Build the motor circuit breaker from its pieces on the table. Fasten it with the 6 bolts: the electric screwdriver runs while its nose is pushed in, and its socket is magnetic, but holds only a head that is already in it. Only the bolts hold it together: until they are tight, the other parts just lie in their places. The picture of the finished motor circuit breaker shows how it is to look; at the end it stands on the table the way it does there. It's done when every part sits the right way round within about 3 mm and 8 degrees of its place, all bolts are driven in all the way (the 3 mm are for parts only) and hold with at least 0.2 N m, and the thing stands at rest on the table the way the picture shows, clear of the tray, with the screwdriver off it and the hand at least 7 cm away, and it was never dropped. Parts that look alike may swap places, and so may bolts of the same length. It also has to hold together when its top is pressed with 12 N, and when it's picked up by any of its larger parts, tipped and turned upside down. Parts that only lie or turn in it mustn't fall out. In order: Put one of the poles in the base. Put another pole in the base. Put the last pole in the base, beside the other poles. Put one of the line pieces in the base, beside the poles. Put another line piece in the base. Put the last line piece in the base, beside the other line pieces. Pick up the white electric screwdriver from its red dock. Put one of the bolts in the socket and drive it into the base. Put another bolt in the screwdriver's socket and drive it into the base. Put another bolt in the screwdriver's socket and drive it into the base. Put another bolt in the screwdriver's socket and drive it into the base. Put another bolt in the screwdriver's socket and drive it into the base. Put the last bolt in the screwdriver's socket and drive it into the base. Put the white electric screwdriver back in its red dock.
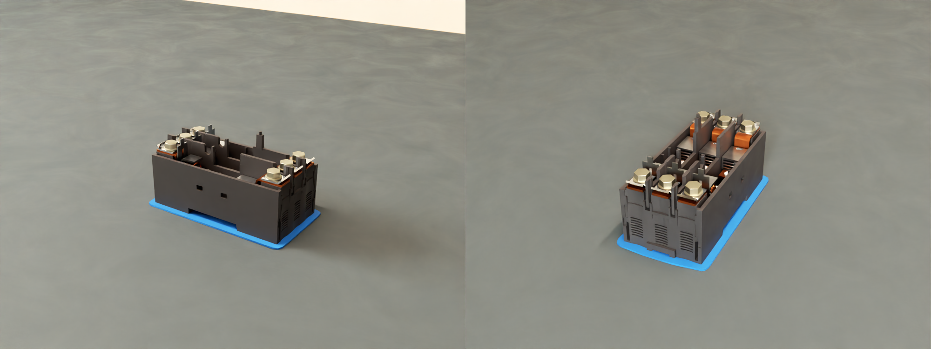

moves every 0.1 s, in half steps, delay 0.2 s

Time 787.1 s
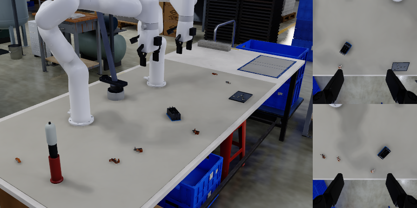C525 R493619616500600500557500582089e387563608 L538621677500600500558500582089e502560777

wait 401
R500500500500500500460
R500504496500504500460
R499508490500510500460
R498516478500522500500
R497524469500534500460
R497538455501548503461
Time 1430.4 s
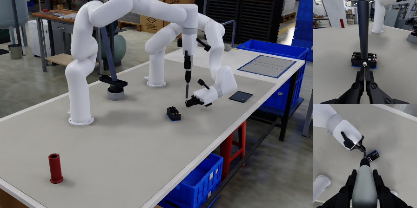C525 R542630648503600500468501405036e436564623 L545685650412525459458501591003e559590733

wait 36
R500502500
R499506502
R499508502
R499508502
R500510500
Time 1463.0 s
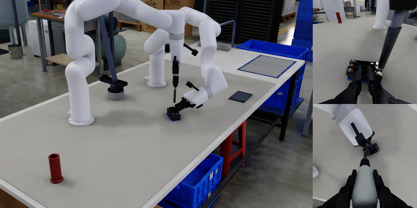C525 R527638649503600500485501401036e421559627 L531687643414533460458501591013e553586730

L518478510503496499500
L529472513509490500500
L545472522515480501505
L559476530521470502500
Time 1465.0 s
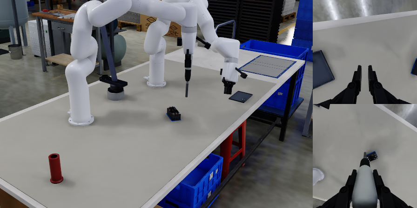C525 R541629648504600500485500401036e435563623 L605680683493592462430468436015e531565745

L573520546538454502500
L559518539533460502500
L544512528527470501500
L531510519518480501500
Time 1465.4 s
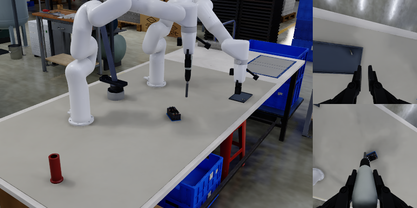C525 R541629648504600500485500401036e435563623 L622684694500599489462489408015e537570738

L519506510511490501500
hold
L502500501503500499500
hold
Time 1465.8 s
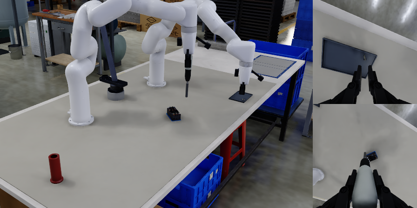C525 R541629648504600500485500401036e435563623 L628686698499600500475500403015e541574734

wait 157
L500500500500500500495
L501498498498504499500
L501496498498510499500
L502492501501522498500
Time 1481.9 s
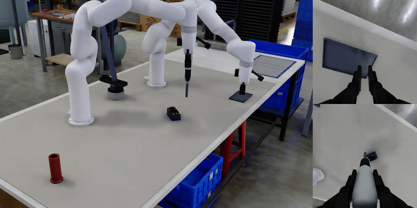C525 R541629648504600500485500401036e435563623 L628686698500600501474501403015e541574733

L500488500502534496500
L503484499501548494500
L504480500501560494500
L504478500502568492500
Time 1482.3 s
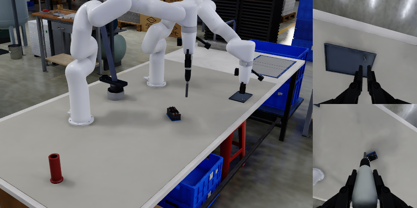C525 R541629648504600500485500401036e435563623 L628684698501600501459501409010e541573734

L504480497503572490500
L505484498505572491500
L505488498507572492500
L504490500507572492500
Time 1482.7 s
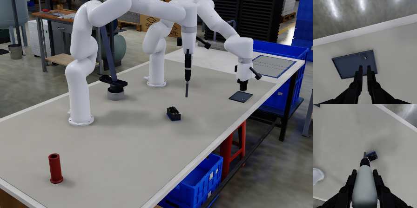C525 R541629648504600500485500401036e435563623 L629680698508600500421506438010e539571738

L505490498507572492500
L504494500507572490500
L504496497507572490500
L505498498509570491500
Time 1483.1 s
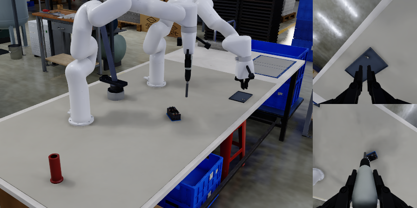C525 R541629648504600500485500401036e435563623 L630677698514599499402513489010e538569741

L504500500512570491500
L503504499512572491500
L505504498513572489500
L506508501513570489500
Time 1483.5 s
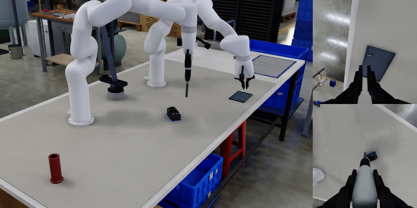C525 R541629648504600500485500401036e435563623 L631677698520598497411519542010e537568743

L504510497515572490500
L504514500515570490500
L504514500516570488500
L504516500516568488500
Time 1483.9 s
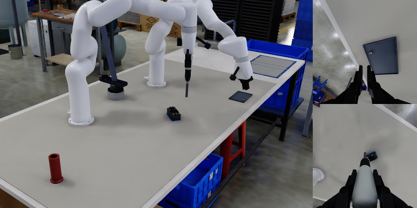C525 R541629648504600500485500401036e435563623 L632678697525597495448518583010e538568745

L504518497516566488500
L504518500515558490500
L503514499512548491500
L501512498510536494500
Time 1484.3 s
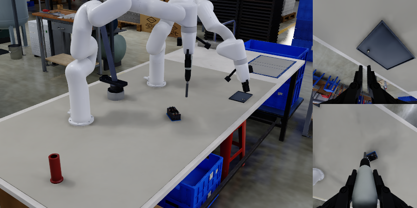C525 R541629648504600500485500401036e435563623 L633682697530595492498509600010e541570747

L500512500506524497500
L501504498504514497500
hold
L499500502500500500500
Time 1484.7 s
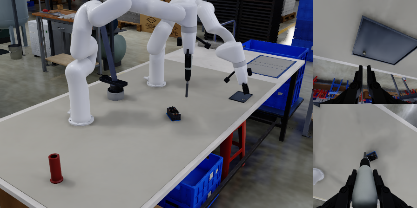C525 R541629648504600500485500401036e435563623 L634685697532594490526501596010e543571748

L500500500
hold
hold
hold
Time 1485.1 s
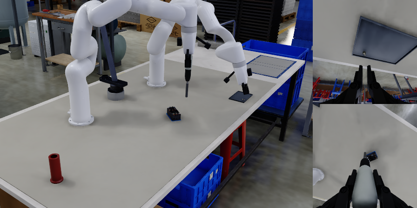C525 R541629648504600500485500401036e435563623 L633685697533594490529500596010e543571748

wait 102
L500500500500500500505
L499502502501500503500
L495506502503500511500
L489512503506498522500
L480520503510498533500
L478524504510498537500
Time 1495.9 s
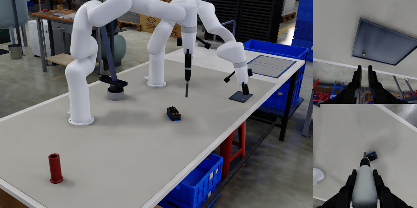C525 R541629648504600500485500401036e435563623 L633686698528596492528500596015e544571749

L480528503509498534500
L487528502507498524500
L493526501504498514500e517518489
L498520499
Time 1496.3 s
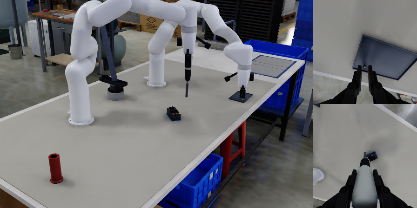C525 R541629648504600500485500401036e435563623 L629691698504600498527501596015e550576749

L500514500
L502508501
L502504501
hold
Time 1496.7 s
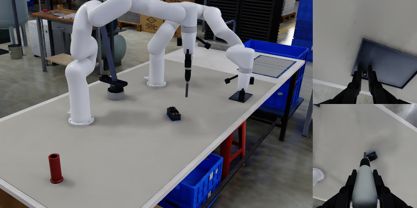C525 R541629648504600500485500401036e435563623 L628695698500600500526500597015e553578747

L502500501500500500485
L500500500
hold
hold
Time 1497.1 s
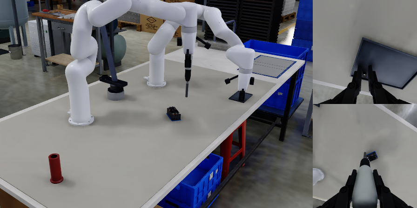C525 R541629648504600500485500401036e435563623 L628695698500600500526500597014e553579747

hold
hold
hold
hold
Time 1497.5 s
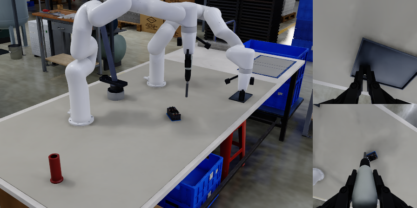C525 R541629648504600500485500401036e435563623 L628695698500600500526500597008e553579747

hold
L500498500
L500494500
L500486500
L500476500
L500468500
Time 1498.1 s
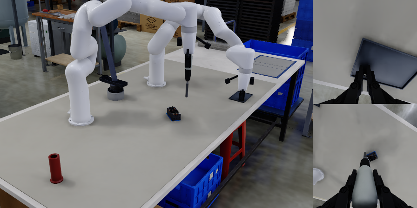C525 R541629648504600500485500401036e435563623 L628695698500600500526500597008e553578747

L500462500
L500468500
L500476500
L500488500
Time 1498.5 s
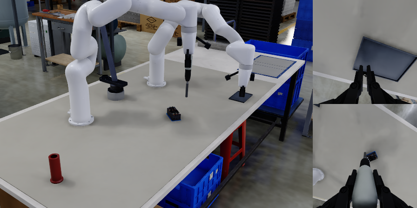C525 R541629648504600500485500401036e435563623 L628689698500600500526500597008e550576748

L500496500
L500500500
hold
hold
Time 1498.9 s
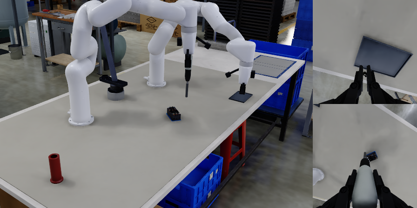C525 R541629648504600500485500401036e435563623 L628685698500600500526500597008e549575748

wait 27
L492500498
L481500497500502500500
L464502492
L450506491
L434512487500502500500
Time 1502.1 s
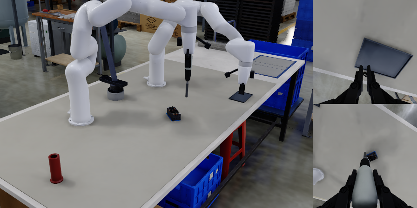C525 R541629648504600500485500401036e435563623 L626685698500600500527501596008e548574748

L427516488500504500500
L431518488
L442518494500502500500
L459514496
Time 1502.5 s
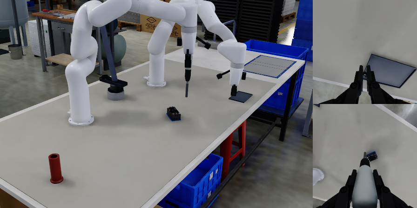C525 R541629648504600500485500401036e435563623 L613688695500600499528501596008e541570748

L476508494
L488504496
hold
hold
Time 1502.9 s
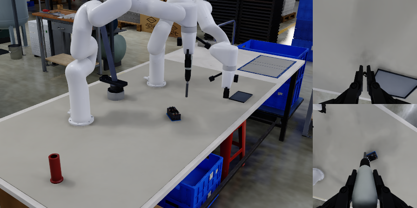C525 R541629648504600500485500401036e435563623 L604691694500600500529500596008e538568748

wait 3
L502502501
L502504501
L500506500
L500510500
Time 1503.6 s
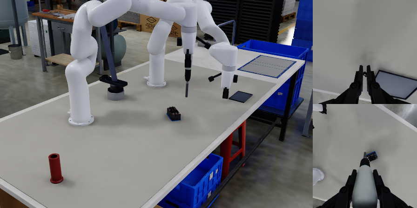C525 R541629648504600500485500401036e435563623 L603691694500600499529501596008e538568748

L499512502
L499512502
L501510498
L500510500
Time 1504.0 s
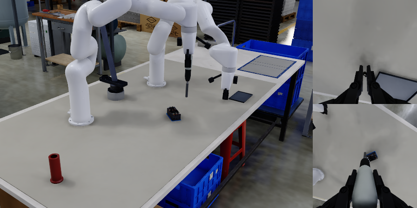C525 R541629648504600500485500401036e435563623 L603693694500600500529500596008e539569748

L502508501
L500508500
L500506500
L500504500
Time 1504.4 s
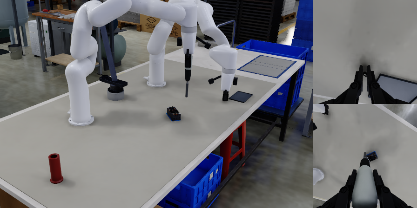C525 R541629648504600500485500401036e435563623 L603695694500600500529501596008e541569747

L500504500
L500506500
hold
L500500500
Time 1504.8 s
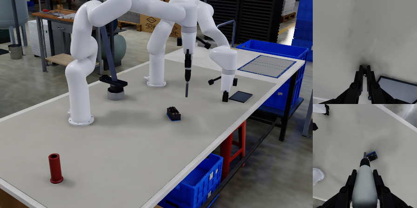C525 R541629648504600500485500401036e435563623 L603696694500600500529500596008e541570747

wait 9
L500500500500500500514
L500500500500500500508
hold
hold
hold
L500498500
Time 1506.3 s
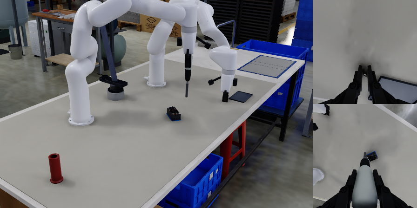C525 R541629648504600500485500401036e435563623 L603696694500600499529501596016e541570747

L501496498
L504490497
L505482498500496500500
L511476497500490500500
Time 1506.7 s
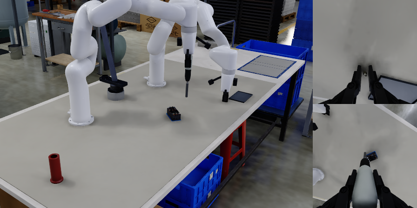C525 R541629648504600500485500401036e435563623 L603696694500600500529500596016e541570747

L515474497500484500500
L518474496500482500500
L520474497500482500500
L517480498500484500500
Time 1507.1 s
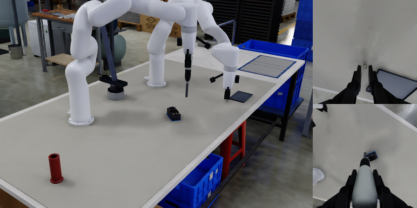C525 R541629648504600500485500401036e435563623 L606691693500600499521501598016e540569747

L514486499500486500500
L510494499
L504498500502498501500
hold
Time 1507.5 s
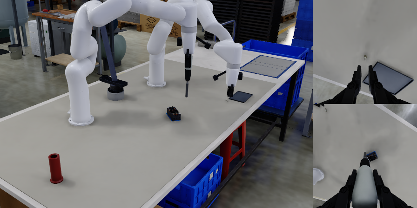C525 R541629648504600500485500401036e435563623 L610687693500600499510501600016e539568747

hold
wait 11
L500502500500500500497
L500508500
L500516500
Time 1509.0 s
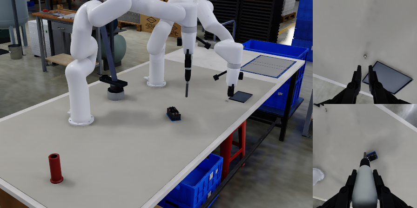C525 R541629648504600500485500401036e435563623 L610687693500600500510500600016e539569747

L499526502
L501534503
L499534502500502500500
L500526500
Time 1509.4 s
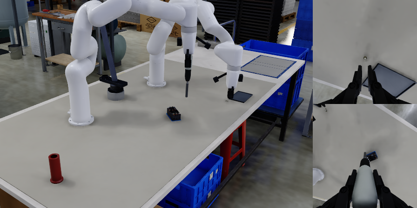C525 R541629648504600500485500401036e435563623 L610690693500600500510500600013e541570746

L498518499
L499512502
hold
L500502500
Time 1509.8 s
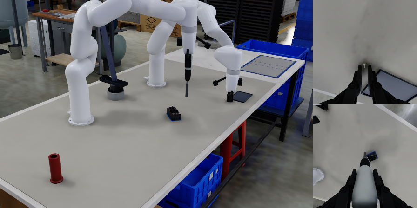C525 R541629648504600500485500401036e435563623 L610696693500600500510500599013e544572746

hold
L500502500500500500487
hold
hold
hold
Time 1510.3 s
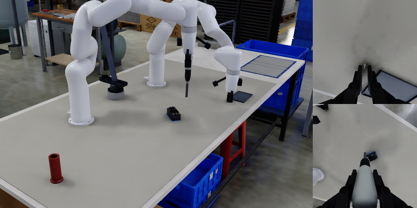C525 R541629648504600500485500401036e435563623 L610696693500600500511500599009e544572746

hold
hold
hold
hold
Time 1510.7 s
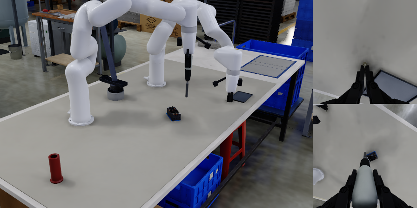C525 R541629648504600500485500401036e435563623 L610696693500600500511500599003e544572745

hold
L500498500
L500492500
L500480500
L501468498
L501464498
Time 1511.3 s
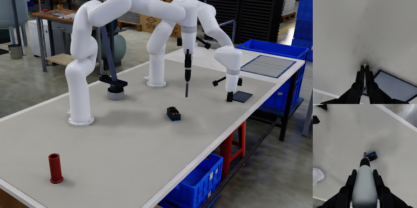C525 R541629648504600500485500401036e435563623 L610695693500600500511500599003e544572746

L501466498
L502472501
L502482501
hold
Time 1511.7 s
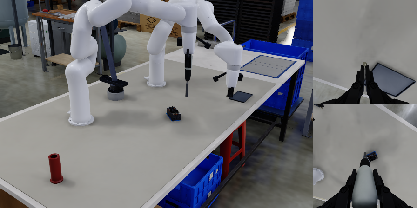C525 R541629648504600500485500401036e435563623 L610688693500600500511500599003e540569747

hold
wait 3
L500498500
hold
hold
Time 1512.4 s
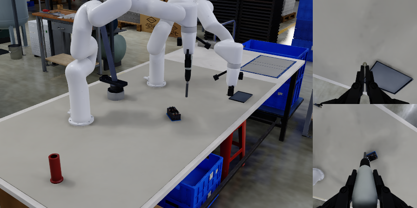C525 R541629648504600500485500401036e435563623 L610687693500600500511500599003e539569747

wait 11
L497498496499498502500
L490496493499498506500
L481490485499496511500
L466484479497494519500
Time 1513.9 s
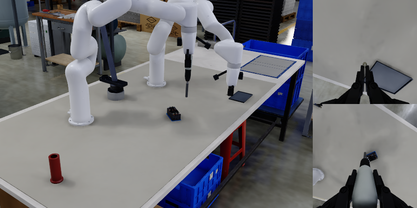C525 R541629648504600500485500401036e435563623 L610686693499600500510500600003e539569747

L453480470495492527500
L440476460494488536500
L427476449494486545500
L422480446492484548500
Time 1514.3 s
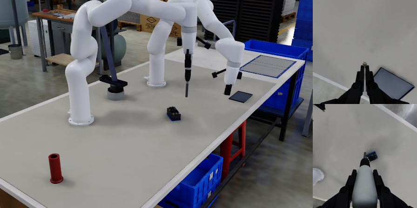C525 R541629648504600500485500401036e435563623 L603683689487599497505504600003e539569747

L419484445491482550500
L415488443490484552500
L415494443490484552500
L416500445492482553500
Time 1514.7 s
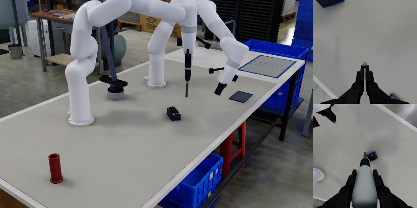C525 R541629648504600500485500401036e435563623 L586679677456589488491509599003e544572746

L416502441492482553500
L416508441490482552500
L418516442491484550500
L423520449491484545500
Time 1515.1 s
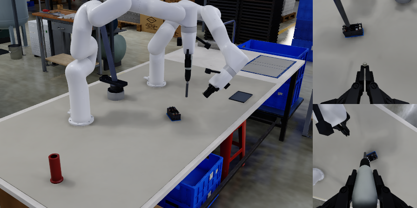C525 R541629648504600500485500401036e435563623 L568678665429567476476508597003e552578745

L429522455492484541500
L445520463494486533500
L461518472497490526500
L474510481498494517500
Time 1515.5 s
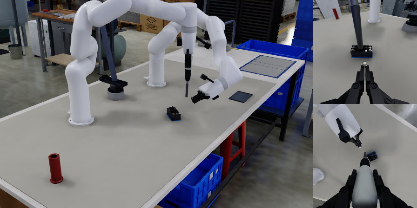C525 R541629648504600500485500401036e435563623 L552681653415538464463504593003e561588744

L485508490497496510500
L493504496
hold
hold
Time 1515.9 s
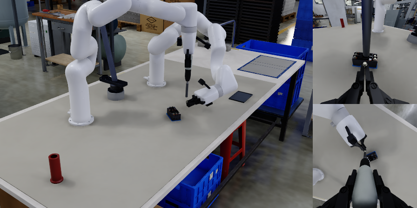C525 R541629648504600500485500401036e435563623 L545684649412525459458500591003e565595743

hold
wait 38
R500502500500502500500
R502504501500506500500
R503508499500506500500
